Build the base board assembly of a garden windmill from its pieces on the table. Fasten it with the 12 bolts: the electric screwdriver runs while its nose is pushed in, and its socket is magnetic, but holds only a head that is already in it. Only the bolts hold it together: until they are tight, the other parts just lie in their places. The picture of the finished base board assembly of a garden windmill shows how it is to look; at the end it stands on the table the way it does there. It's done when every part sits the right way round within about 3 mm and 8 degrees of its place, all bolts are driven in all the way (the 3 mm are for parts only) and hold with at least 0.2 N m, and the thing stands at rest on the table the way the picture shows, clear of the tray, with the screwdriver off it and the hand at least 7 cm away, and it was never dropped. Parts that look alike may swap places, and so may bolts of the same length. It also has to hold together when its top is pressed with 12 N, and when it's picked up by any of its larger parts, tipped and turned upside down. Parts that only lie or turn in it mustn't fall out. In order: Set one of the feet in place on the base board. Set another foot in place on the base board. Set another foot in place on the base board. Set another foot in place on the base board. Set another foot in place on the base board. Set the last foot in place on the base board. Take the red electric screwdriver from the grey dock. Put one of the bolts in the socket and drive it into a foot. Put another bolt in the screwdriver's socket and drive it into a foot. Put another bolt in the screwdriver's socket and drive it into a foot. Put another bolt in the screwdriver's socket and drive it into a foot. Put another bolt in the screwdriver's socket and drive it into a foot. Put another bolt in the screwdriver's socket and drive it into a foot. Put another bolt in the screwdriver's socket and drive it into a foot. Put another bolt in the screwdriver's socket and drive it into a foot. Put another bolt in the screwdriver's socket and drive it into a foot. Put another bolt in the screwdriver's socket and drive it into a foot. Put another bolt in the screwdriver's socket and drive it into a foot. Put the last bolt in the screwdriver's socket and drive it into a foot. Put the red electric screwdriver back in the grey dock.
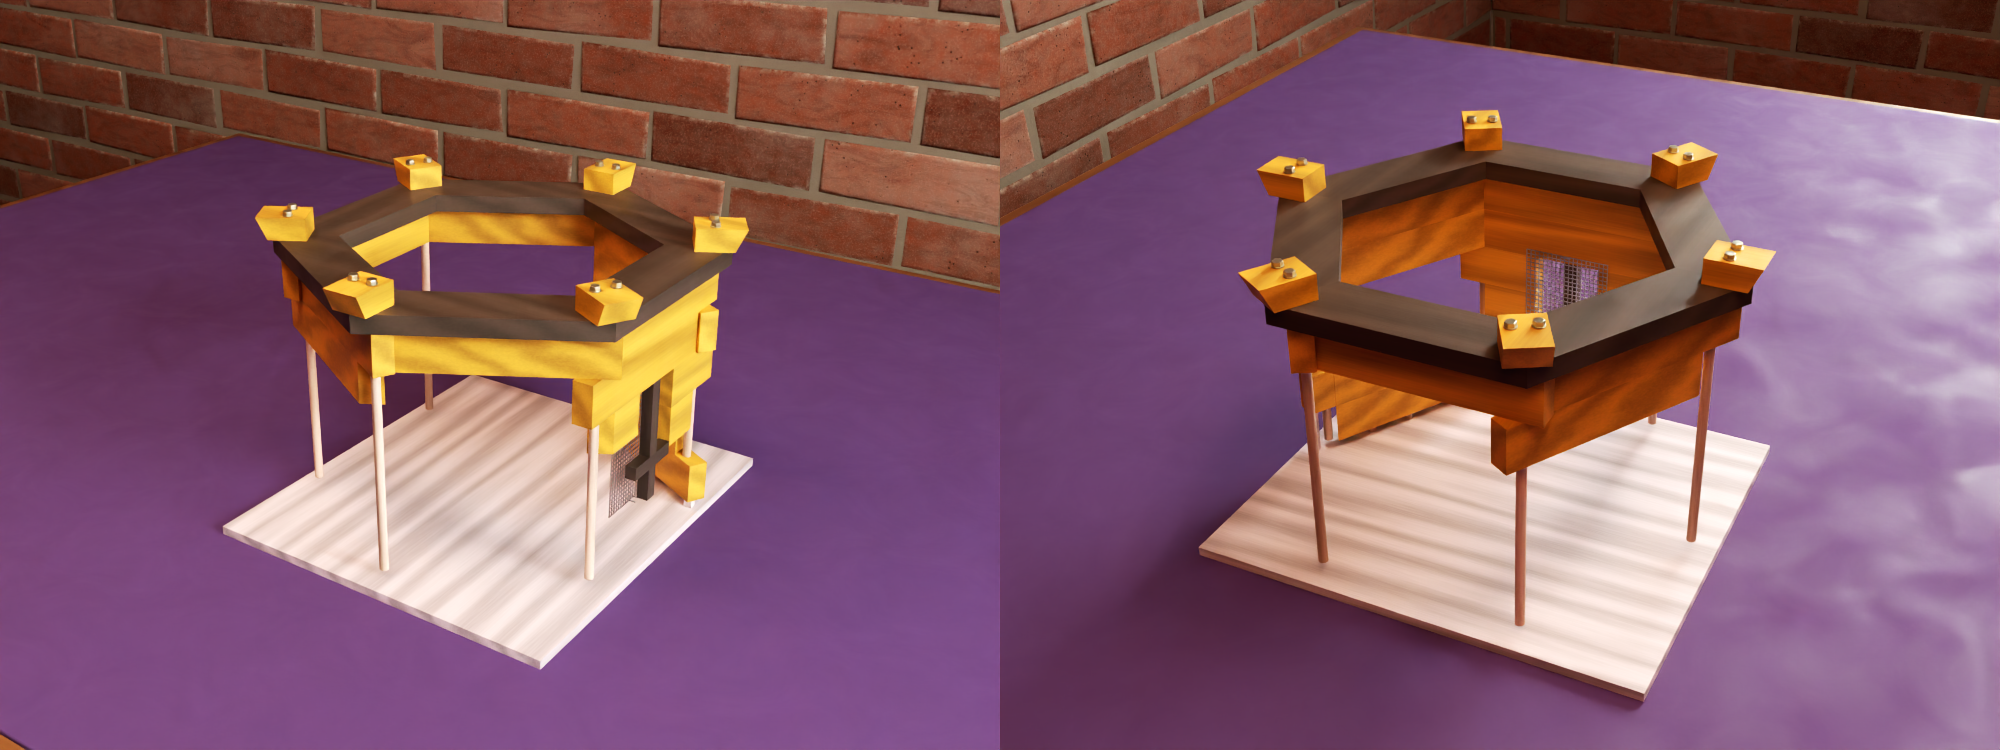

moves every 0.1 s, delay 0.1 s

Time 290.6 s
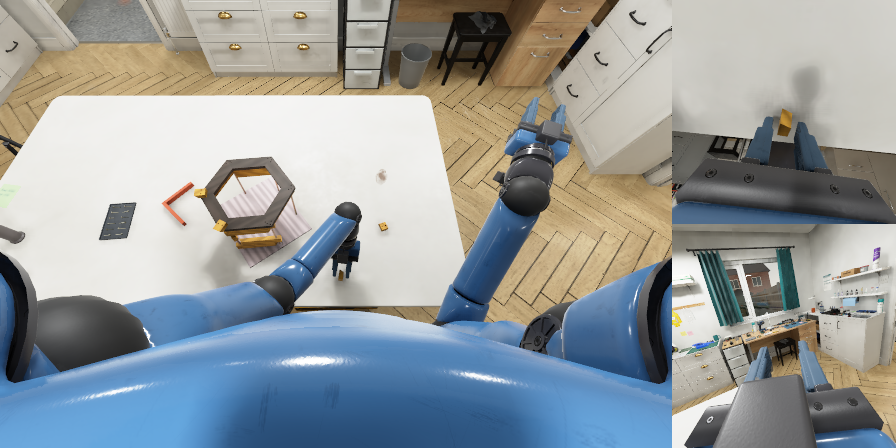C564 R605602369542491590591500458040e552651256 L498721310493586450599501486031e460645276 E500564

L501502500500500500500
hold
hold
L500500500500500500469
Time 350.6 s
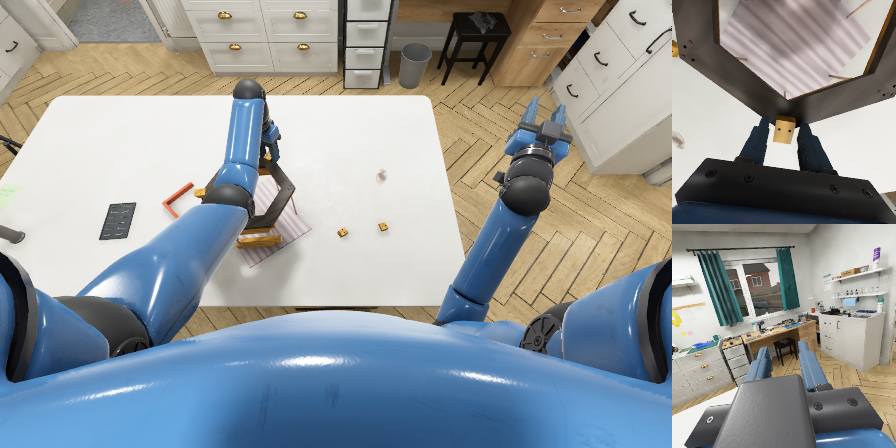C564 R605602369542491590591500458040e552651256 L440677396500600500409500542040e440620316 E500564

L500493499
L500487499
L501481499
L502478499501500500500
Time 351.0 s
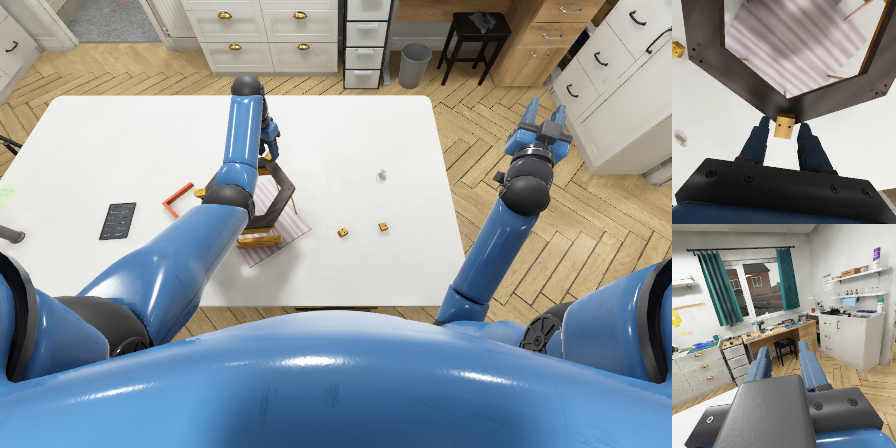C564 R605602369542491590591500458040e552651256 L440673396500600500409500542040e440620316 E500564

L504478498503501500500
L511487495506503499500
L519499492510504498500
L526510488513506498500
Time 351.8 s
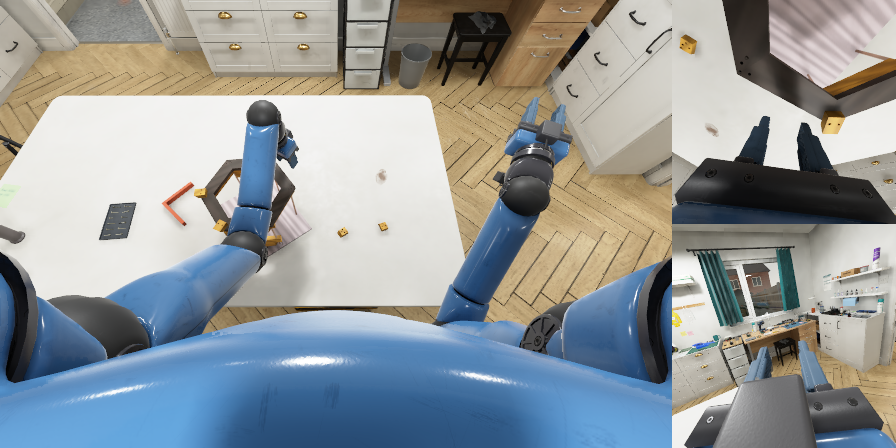C564 R605602369542491590591500458040e552651256 L458674388508596525416493554040e444636298 E500564

L540524479508510495500
L540524478506510495500
L540524478505511495500
L540524478504511495500
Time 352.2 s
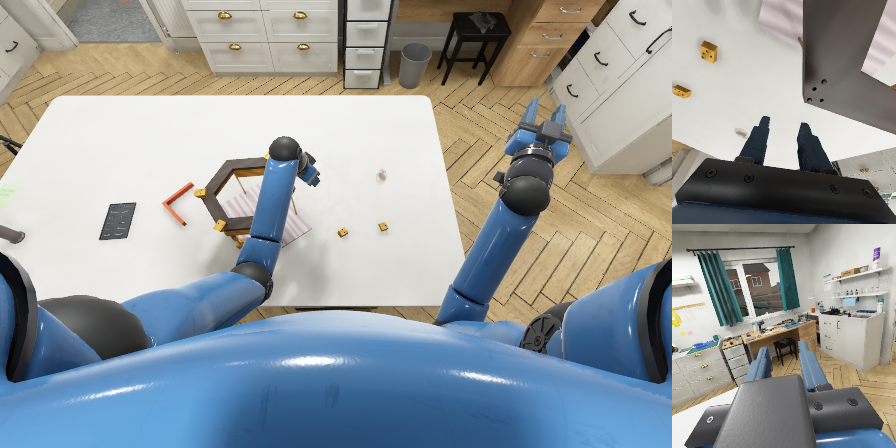C564 R605602369542491590591500458040e552651256 L473683380517593533424491564040e447644283 E500564

L537526477503510495500
L532527474502509495500
L526529471501508495500
L519531469500507495500
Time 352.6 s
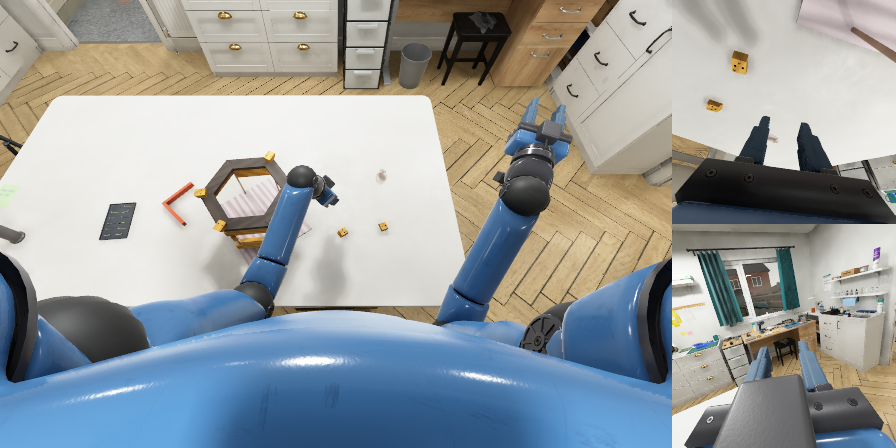C564 R605602369542491590591500458040e552651256 L489695369529590534434493575040e448648273 E500564

L515533468499506495500
L512530469499506496500
L510525474499505497500
L508518481499503497500
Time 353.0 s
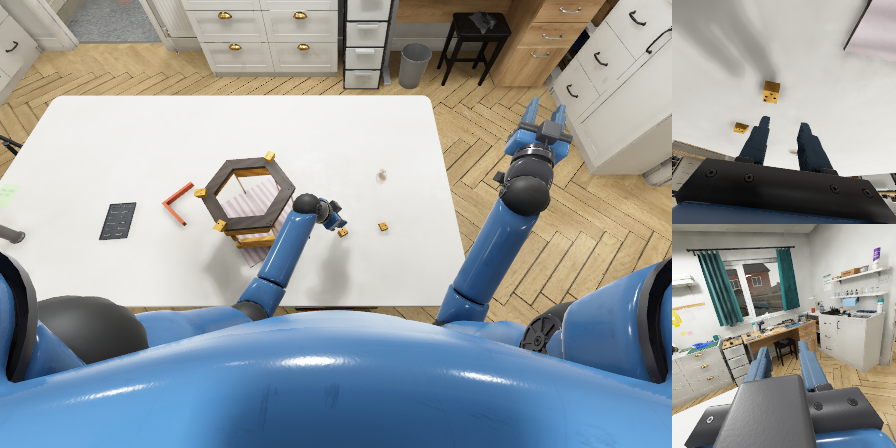C564 R605602369542491590591500458040e552651256 L497710354539587529442498582040e446650264 E500564

L506511488499502498500
L502505494
hold
L500500500
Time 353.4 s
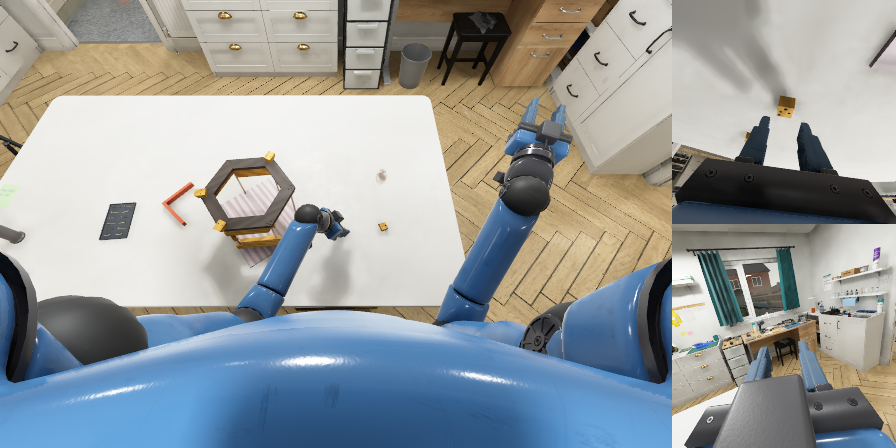C564 R605602369542491590591500458040e552651256 L499714350541587528444500583040e445651260 E500564

hold
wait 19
L500502500
L501505500
L501509500500501500500
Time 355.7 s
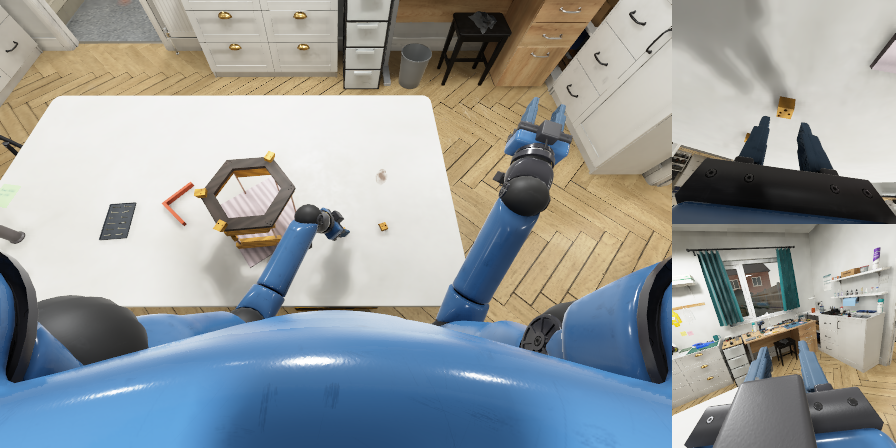C564 R605602369542491590591500458040e552651256 L499715350541587527444500583040e445651260 E500564

L500511499
L500513499
L500512499
L500510500
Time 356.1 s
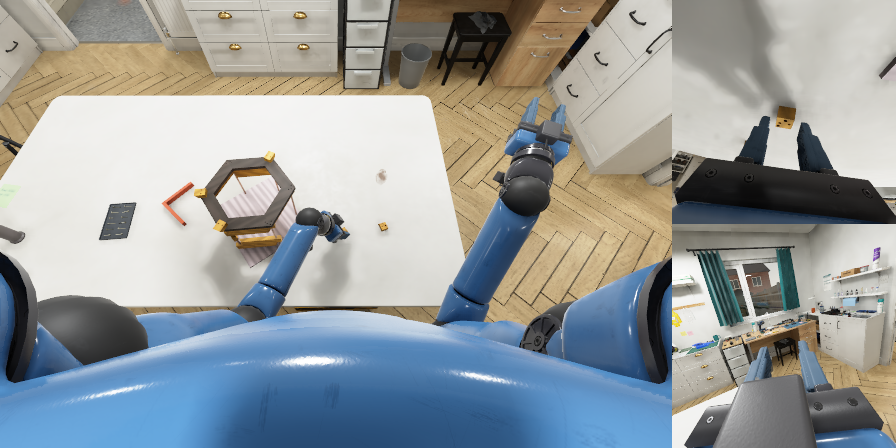C564 R605602369542491590591500458040e552651256 L500720350541587527445500584040e446651261 E500564

L500507500
L500504500
L500502500
hold
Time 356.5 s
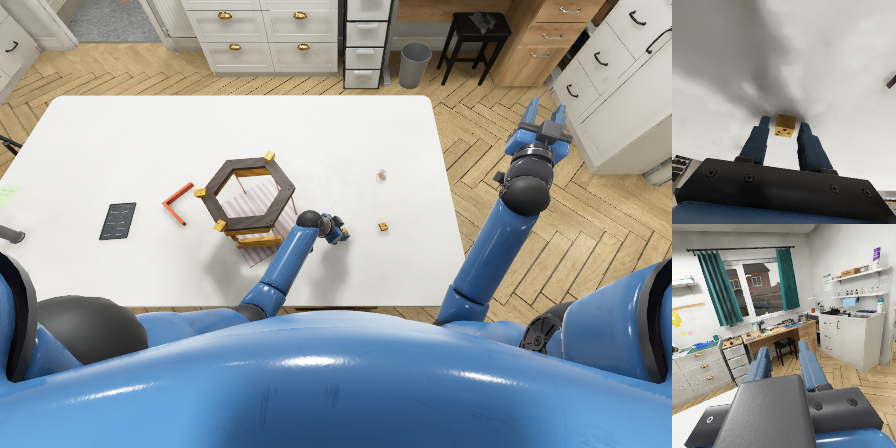C564 R605602369542491590591500458040e552651256 L500723350541587527445500584040e446650262 E500564

hold
L500500500500500500460
hold
hold
hold
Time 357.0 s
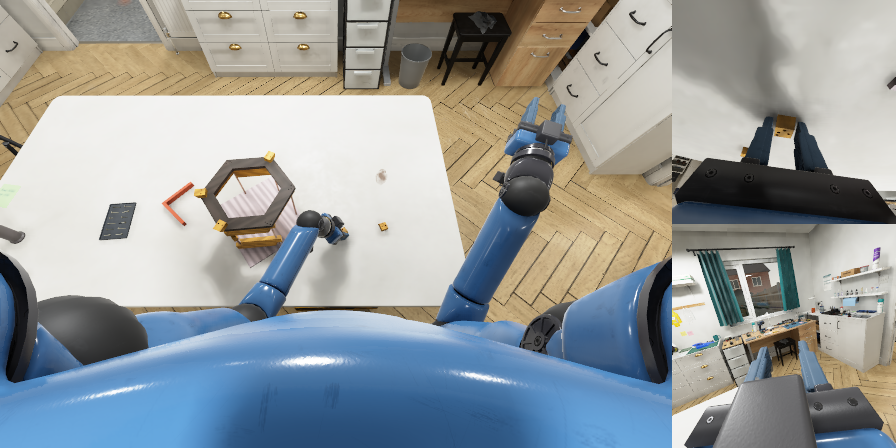C564 R605602369542491590591500458040e552651256 L500723350541587527445500584024e446650262 E500564

hold
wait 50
L500497500
L500494500
L499487500
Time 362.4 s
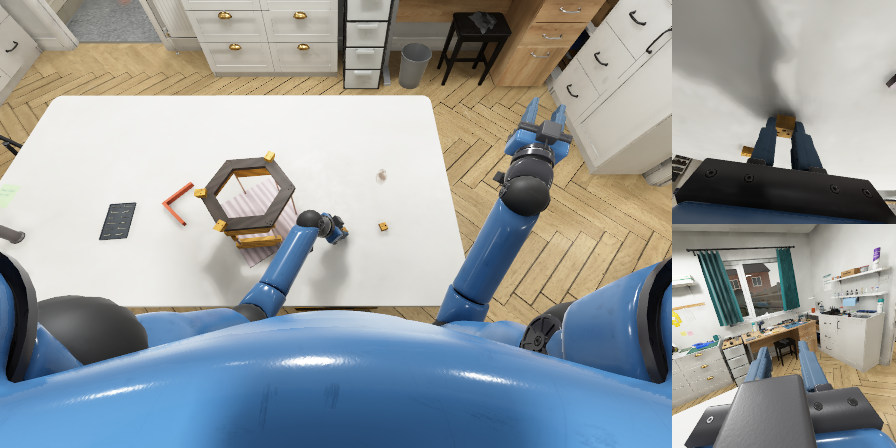C564 R605602369542491590591500458040e552651256 L500723350542587527445500584023e446650262 E500564

L498480501500501502500
L495471503502503506500
L491464506504506510500
L486460508506509515500
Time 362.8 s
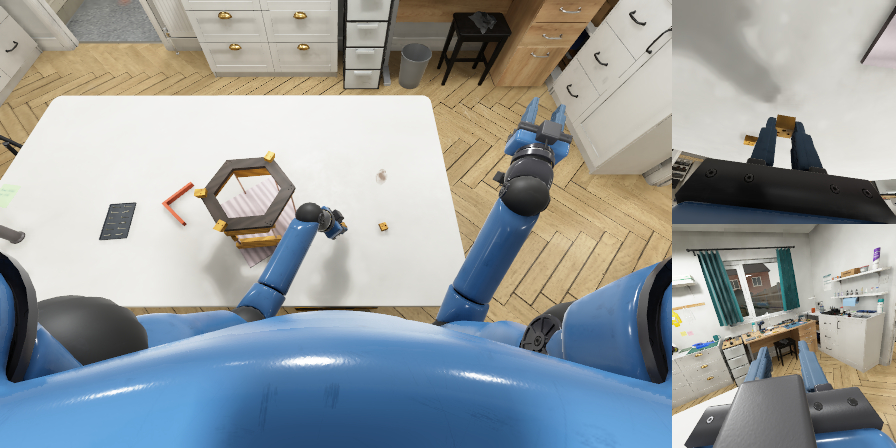C564 R605602369542491590591500458040e552651256 L498712351537589528448495585023e446651261 E500564

L481457510507511520500
L478455511507513523500
L478453512507513524500
L478452512505512524500
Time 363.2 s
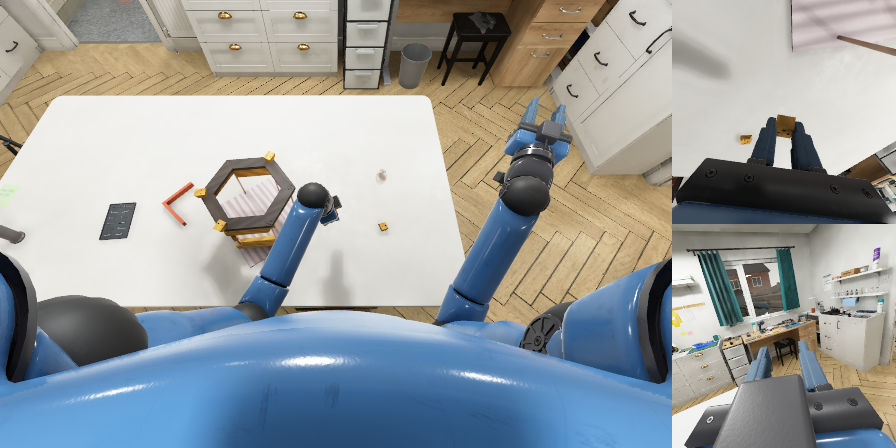C564 R605602369542491590591500458040e552651256 L491695355518593532465476590023e447650263 E500564

L477452512504511524500
L473458514503510525500
L469467517502510525500
L464477521501510525500
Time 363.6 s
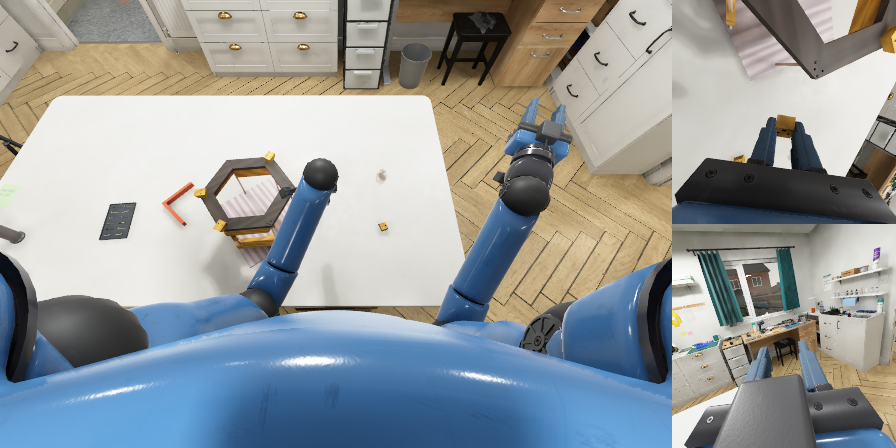C564 R605602369542491590591500458040e552651256 L478674361487592538496461592023e451648270 E500564

L457486525500509525500
L453493527498507525500
L452497528498506525500
L451498528497506525500
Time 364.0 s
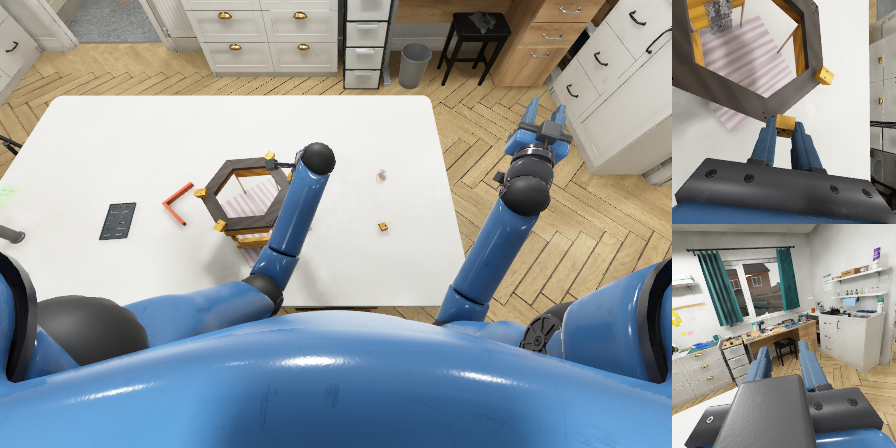C564 R605602369542491590591500458040e552651256 L460668372460582540521466592023e453646278 E500564

L451497527496505525500
L452496526495504525500
L453497525494503524500
L457499522495502521500
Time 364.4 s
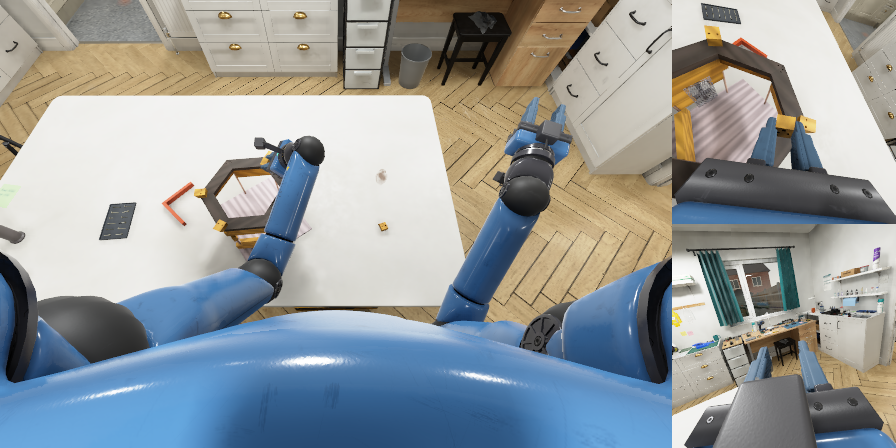C564 R605602369542491590591500458040e552651256 L438667383435566538537484592023e452643285 E500564

L463501519495501518500
L473505514496501513500
L484509509498500508500
L493509504
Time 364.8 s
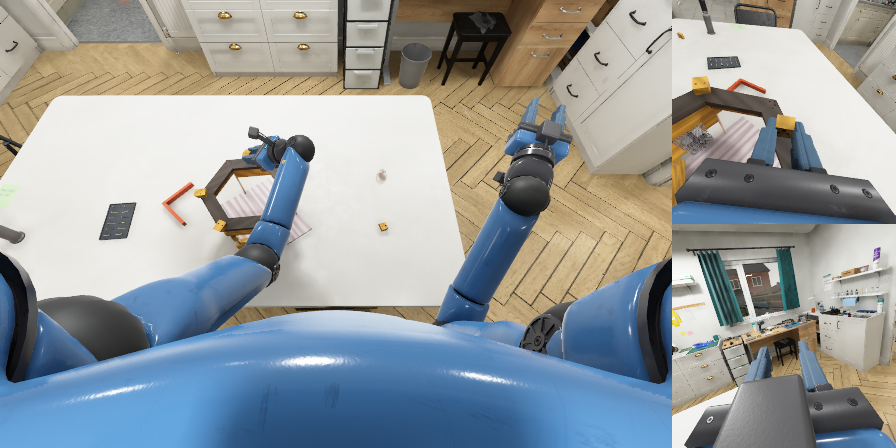C564 R605602369542491590591500458040e552651256 L424668390421551535540499592023e451639292 E500564

L498506501500501501500
L500504499
hold
hold
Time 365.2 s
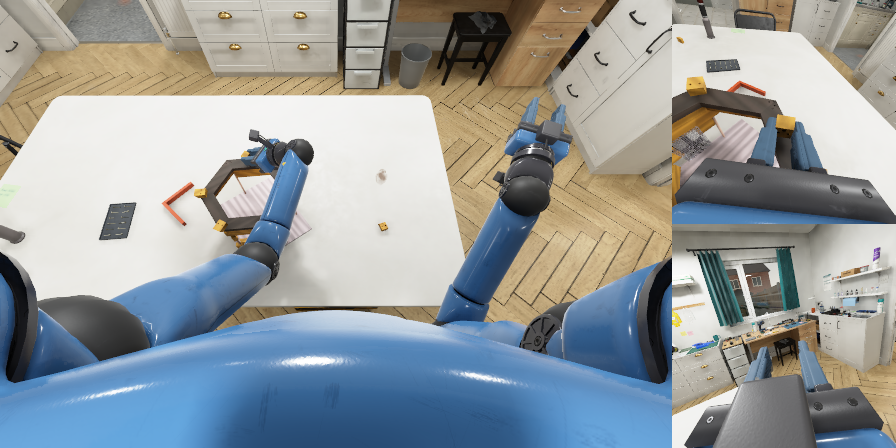C564 R605602369542491590591500458040e552651256 L423671391420549535540500592023e451639293 E500564

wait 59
L500500500
L500501500
L500503501
L500504501
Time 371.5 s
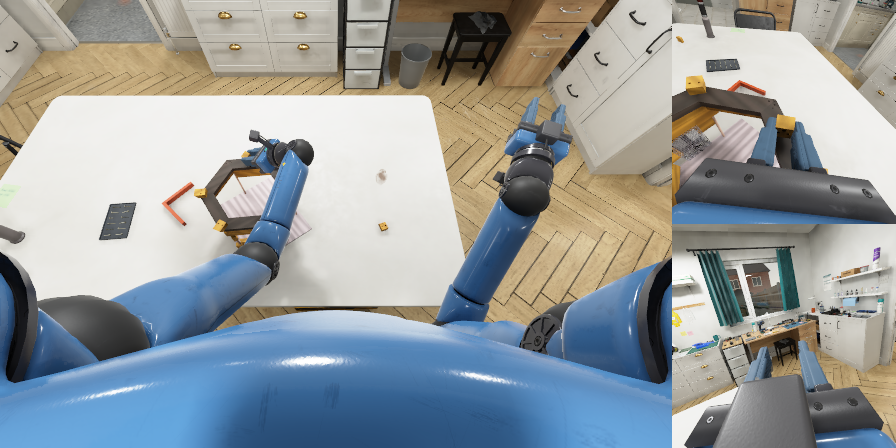C564 R605602369542491590591500458040e552651256 L423671391421550535540500592023e451639293 E500564

L500505501
L500505500
L500503500
L500502500
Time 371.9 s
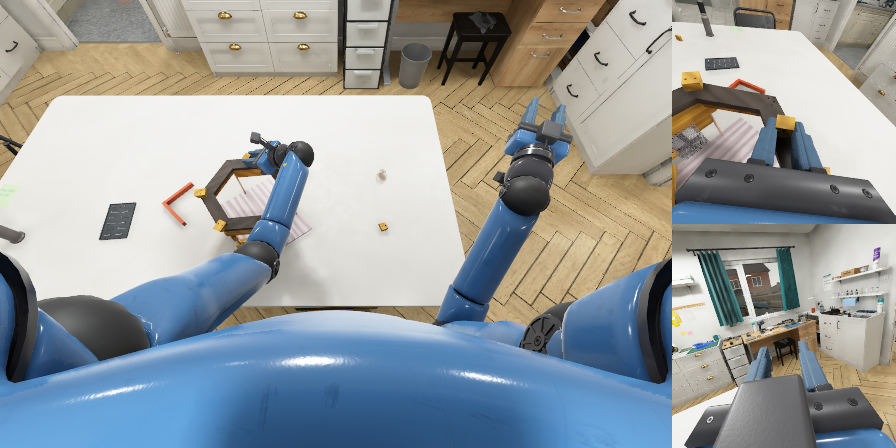C564 R605602369542491590591500458040e552651256 L423673392420550535540500592023e451639293 E500564

hold
hold
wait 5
L500500500500499500516
hold
